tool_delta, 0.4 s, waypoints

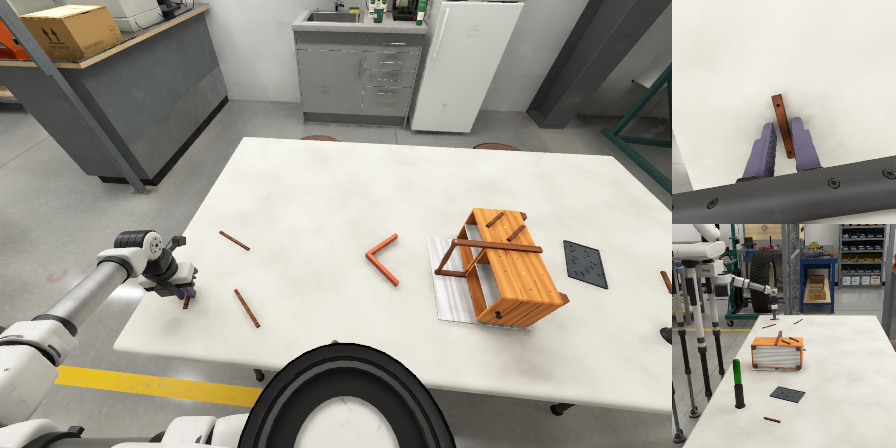R -411 656 313, 0 100 0, 99 0 14, 19. Base. Head 5 49. Camera 669, 0 76 65, 100 0 0

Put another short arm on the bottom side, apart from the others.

R500500500500500502498 B500500500
